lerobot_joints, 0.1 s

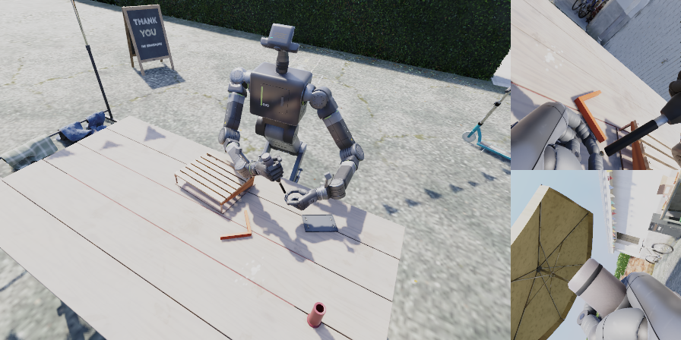R joints 45 -7 -46 65 152 -36 -13, 488 221 310, -42 75 51, 90 42 12, 0, tips 36 63 103, 20 35 72, 5 33 72, -9 29 68, -21 28 67. L joints 12 45 -7 91 110 -55 22, 476 240 117, -8 -98 -20, -97 4 23, 0, tips 18 -41 106, 19 -53 107, 6 -45 62, -10 -43 56, -22 -42 51. Torso joints 271. Base. Camera 1292 431 948, -70 -29 -65, -42 90 5
{"right_j1.pos": 45.0, "right_j2.pos": -6.9, "right_j3.pos": -45.6, "right_j4.pos": 64.7, "right_j5.pos": 152.5, "right_j6.pos": -35.6, "right_j7.pos": -12.7, "right_grip.pos": 0, "right_thumb_x.pos": 36.0, "right_thumb_y.pos": 63.0, "right_thumb_z.pos": 102.8, "right_index_x.pos": 19.7, "right_index_y.pos": 34.8, "right_index_z.pos": 71.9, "right_middle_x.pos": 5.4, "right_middle_y.pos": 33.3, "right_middle_z.pos": 71.6, "right_ring_x.pos": -8.7, "right_ring_y.pos": 28.9, "right_ring_z.pos": 67.9, "right_little_x.pos": -21.2, "right_little_y.pos": 28.0, "right_little_z.pos": 66.6, "left_j1.pos": 12.4, "left_j2.pos": 44.7, "left_j3.pos": -7.5, "left_j4.pos": 90.7, "left_j5.pos": 110.3, "left_j6.pos": -55.0, "left_j7.pos": 22.0, "left_grip.pos": 0, "left_thumb_x.pos": 17.7, "left_thumb_y.pos": -41.2, "left_thumb_z.pos": 105.8, "left_index_x.pos": 19.2, "left_index_y.pos": -53.1, "left_index_z.pos": 107.2, "left_middle_x.pos": 6.1, "left_middle_y.pos": -45.0, "left_middle_z.pos": 62.4, "left_ring_x.pos": -10.2, "left_ring_y.pos": -43.3, "left_ring_z.pos": 55.9, "left_little_x.pos": -21.6, "left_little_y.pos": -41.8, "left_little_z.pos": 50.5, "t1.pos": 270.7, "forward.pos": 0.0, "left.pos": 0.0, "turn_left.pos": 0.0}

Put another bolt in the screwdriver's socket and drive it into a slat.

{"right_j1.pos": 45.3, "right_j2.pos": -6.6, "right_j3.pos": -46.0, "right_j4.pos": 65.2, "right_j5.pos": 152.3, "right_j6.pos": -35.1, "right_j7.pos": -12.2, "right_grip.pos": 0, "right_thumb_x.pos": 34.2, "right_thumb_y.pos": 65.5, "right_thumb_z.pos": 101.7, "right_index_x.pos": 22.4, "right_index_y.pos": 45.8, "right_index_z.pos": 55.8, "right_middle_x.pos": 4.9, "right_middle_y.pos": 43.3, "right_middle_z.pos": 57.5, "right_ring_x.pos": -10.5, "right_ring_y.pos": 42.9, "right_ring_z.pos": 51.1, "right_little_x.pos": -21.5, "right_little_y.pos": 39.0, "right_little_z.pos": 46.6, "left_j1.pos": 12.0, "left_j2.pos": 44.4, "left_j3.pos": -7.3, "left_j4.pos": 89.8, "left_j5.pos": 110.6, "left_j6.pos": -55.5, "left_j7.pos": 20.7, "left_grip.pos": 0, "left_thumb_x.pos": 21.3, "left_thumb_y.pos": -54.7, "left_thumb_z.pos": 97.4, "left_index_x.pos": 22.1, "left_index_y.pos": -39.8, "left_index_z.pos": 97.3, "left_middle_x.pos": 6.0, "left_middle_y.pos": -45.1, "left_middle_z.pos": 62.4, "left_ring_x.pos": -10.4, "left_ring_y.pos": -43.6, "left_ring_z.pos": 55.6, "left_little_x.pos": -21.3, "left_little_y.pos": -41.0, "left_little_z.pos": 51.2, "t1.pos": 270.8, "forward.pos": -0.1, "left.pos": 0.0, "turn_left.pos": 0.0}
